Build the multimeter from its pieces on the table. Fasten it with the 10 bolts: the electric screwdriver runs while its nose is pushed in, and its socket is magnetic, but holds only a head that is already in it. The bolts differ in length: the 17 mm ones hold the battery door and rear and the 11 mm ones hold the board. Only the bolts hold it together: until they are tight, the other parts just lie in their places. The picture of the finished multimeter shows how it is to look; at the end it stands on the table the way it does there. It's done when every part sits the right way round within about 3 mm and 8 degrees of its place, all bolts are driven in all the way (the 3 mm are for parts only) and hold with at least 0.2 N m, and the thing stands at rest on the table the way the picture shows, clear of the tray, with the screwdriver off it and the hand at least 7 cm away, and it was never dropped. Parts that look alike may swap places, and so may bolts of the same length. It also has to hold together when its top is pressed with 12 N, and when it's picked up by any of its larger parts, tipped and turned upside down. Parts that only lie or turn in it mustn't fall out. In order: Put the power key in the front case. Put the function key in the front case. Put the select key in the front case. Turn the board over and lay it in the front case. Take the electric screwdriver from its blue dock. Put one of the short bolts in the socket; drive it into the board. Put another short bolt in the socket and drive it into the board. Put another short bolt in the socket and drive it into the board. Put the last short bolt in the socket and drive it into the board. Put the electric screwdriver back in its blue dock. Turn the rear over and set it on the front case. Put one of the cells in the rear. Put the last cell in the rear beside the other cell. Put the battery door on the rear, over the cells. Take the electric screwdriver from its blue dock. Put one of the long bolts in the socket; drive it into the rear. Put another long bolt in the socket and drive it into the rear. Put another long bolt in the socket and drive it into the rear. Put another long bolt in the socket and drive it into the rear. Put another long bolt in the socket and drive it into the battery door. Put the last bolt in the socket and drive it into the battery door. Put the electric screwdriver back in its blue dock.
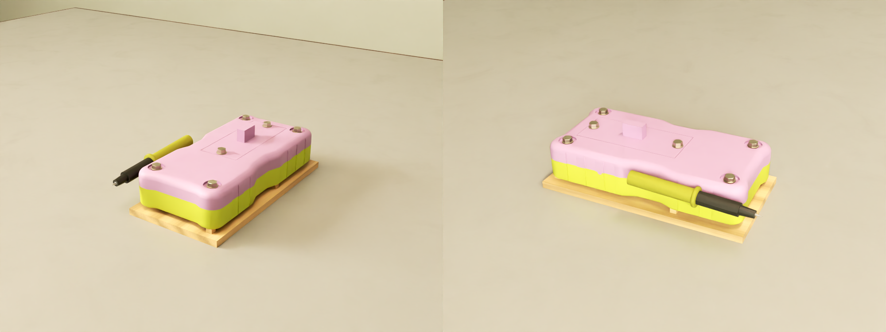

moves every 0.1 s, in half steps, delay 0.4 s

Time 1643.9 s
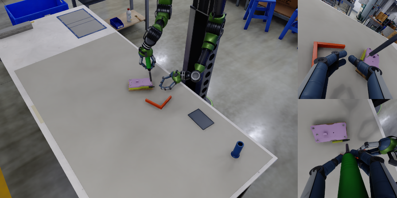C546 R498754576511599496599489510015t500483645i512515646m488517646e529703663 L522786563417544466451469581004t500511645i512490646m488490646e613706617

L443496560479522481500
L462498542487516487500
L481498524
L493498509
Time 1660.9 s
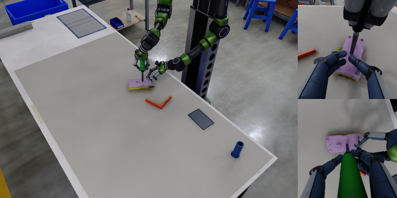C546 R491766582502600500599498512015t500483645i512515646m488517646e530704667 L503786582421556474469500595004t500511645i512490646m488490646e616707610

R502510504
hold
R502512504
hold
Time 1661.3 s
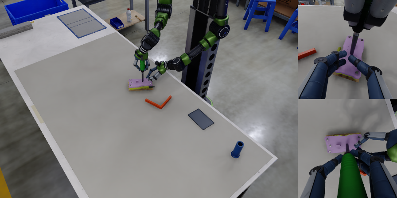C546 R491766582502600500599498512015t500483645i512515646m488517646e530704667 L503786582421556474469500595004t500511645i512490646m488490646e616707610

hold
R503510502
hold
hold
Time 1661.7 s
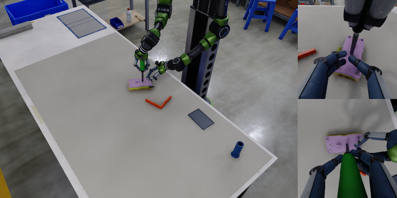C546 R491767582502600500599498512015t500483645i512515646m488517646e530704667 L503786582421556474469500595004t500511645i512490646m488490646e616706610

R502510504
hold
R502510504
hold
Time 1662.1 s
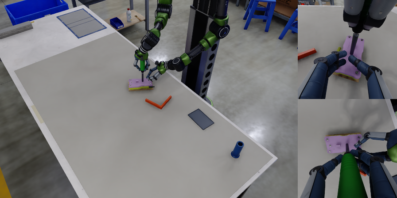C546 R491767582502600500599498512015t500483645i512515646m488517646e530704667 L503786582421556474469500595004t500511645i512490646m488490646e616707610

R502512504
hold
hold
hold
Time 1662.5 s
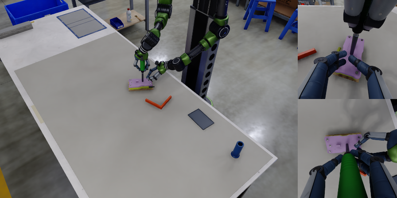C546 R491767582502600500599498512015t500483645i512515646m488517646e530704667 L503786582421556474469500595004t500511645i512490646m488490646e616707610

hold
hold
hold
hold
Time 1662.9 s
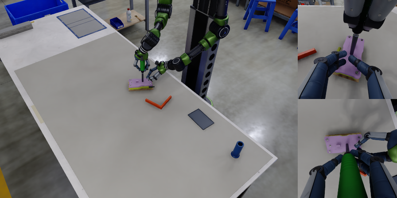C546 R491767582502600500599498512015t500483645i512515646m488517646e530704667 L503786582421556474469500595004t500511645i512490646m488490646e616706610

hold
R502512504
hold
hold
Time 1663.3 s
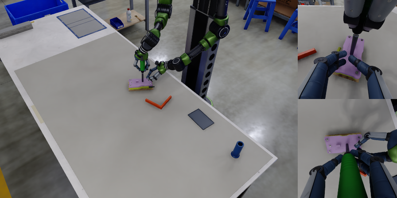C546 R491767582502600500599498512015t500483645i512515646m488517646e530704667 L503786582421556474469500595004t500511645i512490646m488490646e616707610

hold
hold
Rt500522490i500487495m500477489
hold
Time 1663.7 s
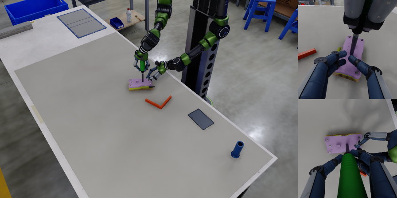C546 R491767582502600500599498512015t500483645i512515646m488517646e530704667 L503786582421556474469500595004t500511645i512490646m488490646e616706610

hold
Ri500486495
Rm500477489
hold
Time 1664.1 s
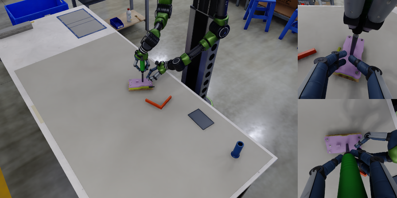C546 R491767582502600500599498512016t500483645i512515646m488517646e530704667 L503786582421556474469500595004t500511645i512490646m488490646e616706610

Ri500486494
hold
hold
Rt500523489i500485494m500476489
Rt500524489
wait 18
Rt500522490i500487495m500478490
R503508502t500518492i500489496m500480491
R503506502t500516494i500491498m500482493
Rt500514495i500493498m500483494
R502506504t500513495i500494498m500485494
Rt500512496
Rt500511496i500495498m500486494
Ri500495499m500486495
Rm500487495
Rt500510497i500496499
L502504501498500499500
L503508502
L506510502
L506512502
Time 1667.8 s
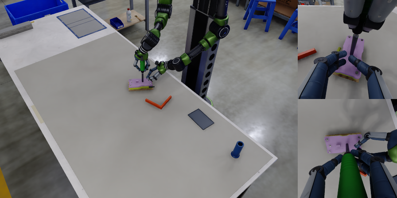C546 R491767582502600500599498512017t500483645i512516646m488517646e530704667 L503786582421556474469500595004t500511645i512490646m488490646e616706610

L506512502
L506510502
L504510501
L503510502
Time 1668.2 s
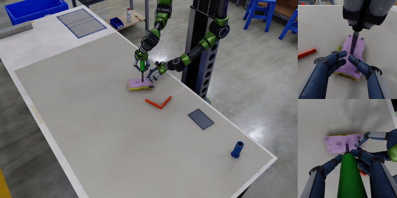C546 R491767582502600500599498512017t500482646i512516646m488517646e530704667 L503788582421556474469501595004t500511645i512490646m488490646e616707610

L500510503
L499508502
Rm500488496 L499506502
L500506500
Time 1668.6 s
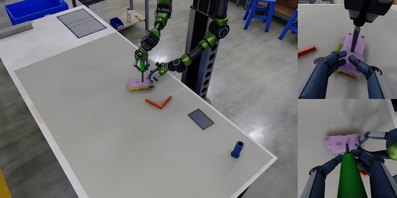C546 R491767582502600500599498512017t500482646i512516646m488517646e530704667 L504790582421556474469501595004t500511645i512490646m488490646e615707610

L502506501
L502506501
L503508502
R502498501 L502498501m500499501
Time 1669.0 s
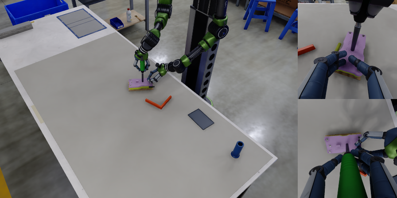C546 R491767582502600500599498512017t500482646i512516646m488517646e530704667 L504791582421556474469501595004t500511645i512490646m488490646e614707609

hold
hold
Lm500499501
L502500501
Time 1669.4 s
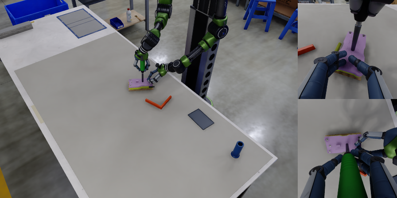C546 R491767582502600500599498512017t500482646i512516646m488517646e530704667 L504792582421556474469501595004t500511645i512490646m488491646e614707609

hold
hold
R500502503
R500500503 L502504501
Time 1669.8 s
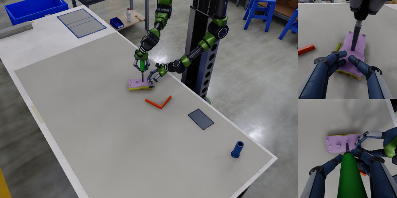C546 R491766582502600500599498512017t500482646i512516646m488517646e530704667 L504791582421556474469501595004t500511645i512490646m488490647e614707609

R502498504 L500506503m500498500
R502494504
R502490504m500487495 Lm500498501
R500484503
R500478500
R502476501
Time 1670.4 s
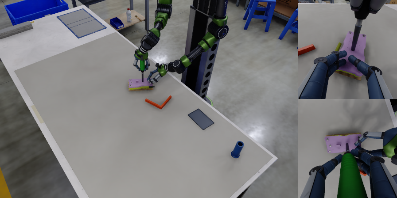C546 R491766583502600500599498512016t500483646i512516646m488517646e530704667 L504792582421556474469501595004t500511645i512490646m488490646e614707609

R502478501 L502502504
R502476501 L502498504
R502476501 L502490501
R500480500 L500480500
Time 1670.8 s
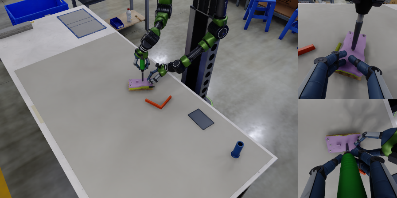C546 R491763583502600500599498512016t500483646i512516646m488517646e530704668 L504792582421556474469501595004t500511645i512490646m488490646e614707609

R500486500 L498474499
L499478502m500501500
hold
Lm500501499
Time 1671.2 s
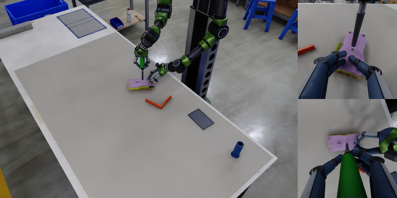C546 R491760582502600500599498512016t500483646i512516646m488517646e530704668 L504790582421556474469501595004t500511645i512490646m488489647e615707610

hold
hold
R502496501
Ri500495499
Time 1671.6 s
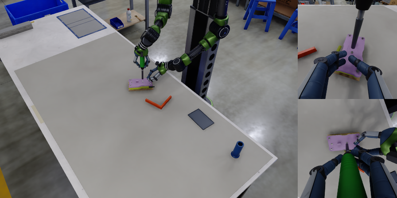C546 R491759582502600500599498512016t500483646i512516646m488517646e530704668 L503788582421556474469501595004t500511645i512490646m488490646e616706610

hold
hold
Ri500495498
hold
hold
Rm500489496
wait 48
Rt500510496
hold
hold
Ri500494498
hold
hold
hold
hold
hold
Rm500490497
hold
hold
hold
hold
hold
hold
hold
L502496501
L504490498499498502500
Rm500489496 L508482486499496502500
L512472461498490503500
L518466438495484503500
L524464420493478505500
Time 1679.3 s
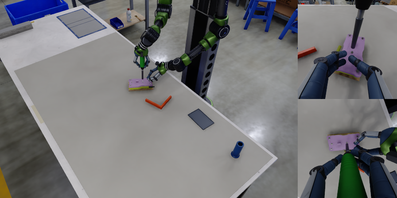C546 R491759582502600500599498512016t500483645i512516646m488517646e530704668 L503788582421556474469501595004t500511645i512490646m488490646e617706610

L530466409492474507500
L532464401494472508500
L534464395494470508500
L534466395494470508500
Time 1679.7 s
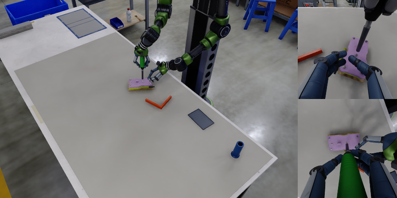C546 R491759582502600500599498512016t500483645i512516646m488517646e530704668 L506783575422554468463502593004t500511645i512490646m488490646e618706613

L535468398492470507500
L533468396491470508500
L530466397492470507500
L529468398492472507500
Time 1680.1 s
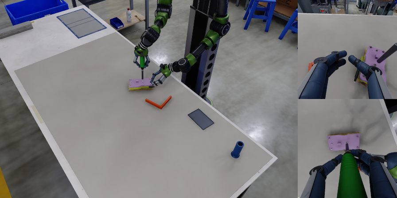C546 R491759582502600500599498512016t500483645i512516646m488517646e530704668 L511777557426550454448503585004t500511645i512490646m488490646e617706617

L526470409493474505500
L523476429495480506500
L517482452496486505500
L510490477
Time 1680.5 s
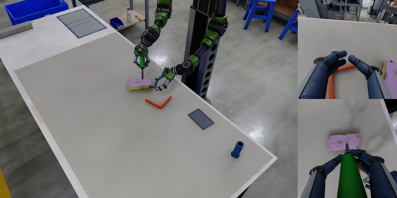C546 R491759582502600500599498512016t500483645i512516646m488517646e530704668 L517772538434544440434503575004t500511645i512490646m488490646e614706617

hold
hold
hold
hold
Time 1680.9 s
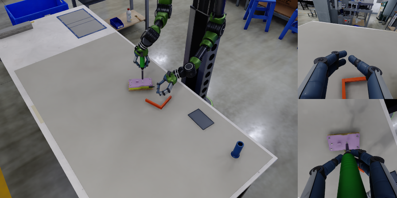C546 R491759582502600500599498512016t500483645i512516646m488517646e530704668 L520768525439541432426503567004t500511645i512490646m488490646e611707615

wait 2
B500503500
B500508500
B500515500
B501521500
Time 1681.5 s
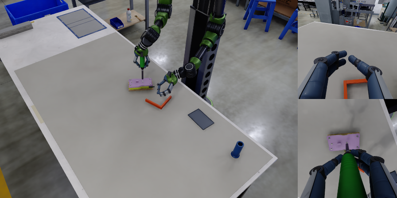C546 R491759582502600500599498512016t500483645i512516646m488517646e530704668 L520767525440540431426503567004t500511645i512490646m488490646e611707615

B501527499
B501532499
B501538500
L503498500 B501543500
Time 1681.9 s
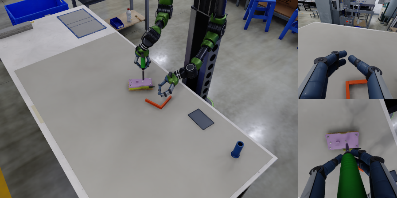C546 R494759579503600500599497512016t500483645i512516646m488517646e533704663 L523767521440540431426503567004t500511645i512490646m488490646e615707611

B501548499
B501552499
B501557499
B502560499
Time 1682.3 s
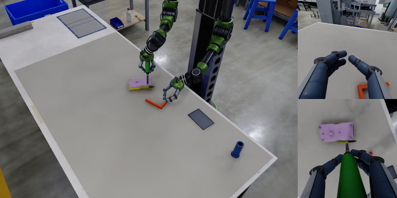C546 R503759566502600500599498512016t500483645i512516646m488517646e542704651 L532767509440540431426503567004t500511645i512490646m488490646e623707599

B502564499
B502566500
B501568500
B501569499
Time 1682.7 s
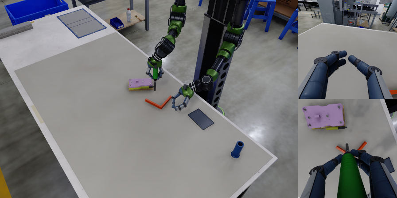C546 R516759548502600500599498511016t500483645i512516646m488517646e555704633 L545767490440540431426503567004t500511645i512490646m488490646e637707580

B502571499
B502571499
B502571499
B502571499
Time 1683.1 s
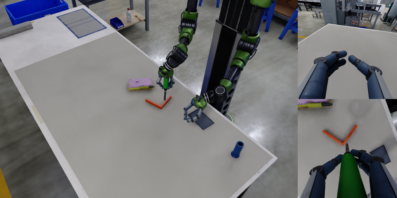C546 R533759525502600500599498511016t500483645i512516646m488517646e572704610 L562767468439540431426503567004t500511645i512490646m488490646e653707558

B502570499
B502568499
B501565499
B501563499
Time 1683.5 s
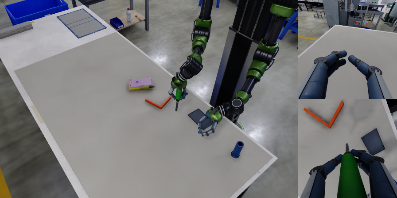C546 R550759502502600500599498511016t500483645i512516646m488517646e589704587 L579767444439540432426503567004t500511645i512490646m488490646e670707534

B501559499
B502556500
B501552500
B501547499
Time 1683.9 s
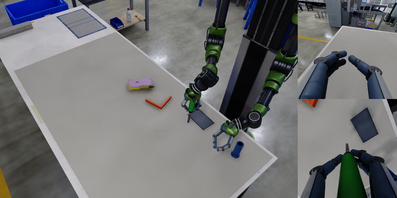C546 R566759480502600500599498511016t500483645i512516646m488517646e605704565 L594768422439540432426503568004t500511645i512490646m488490646e686707511

B501542499
B501537500
B501532500
B501525499
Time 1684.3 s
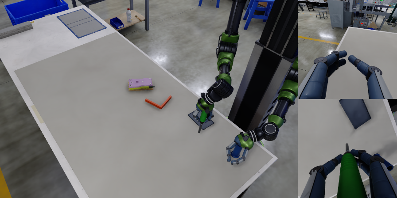C546 R578759462502600500599498510016t500483645i512516646m488517646e618704547 L607768404439540432427503568004t500511645i512490646m488490646e699707494

B501519499
B500514500
B500508500
hold
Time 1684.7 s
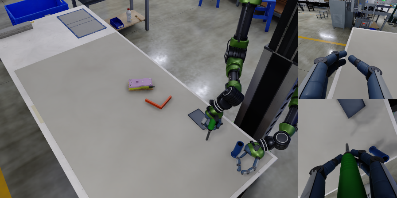C546 R586759451502600500599498510016t500483645i512516646m488517646e626704536 L615767393439540432427503568004t500511645i512490646m488490646e707707483

Rt500509497
hold
hold
hold
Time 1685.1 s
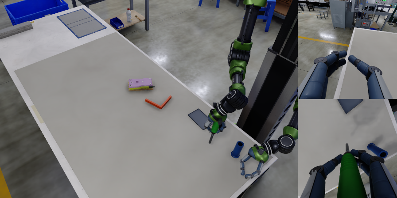C546 R588759448502600500599498510016t500483645i512516646m488517646e628704533 L617768390439540432427503568004t500511645i512490646m488490646e709707479

hold
hold
hold
hold
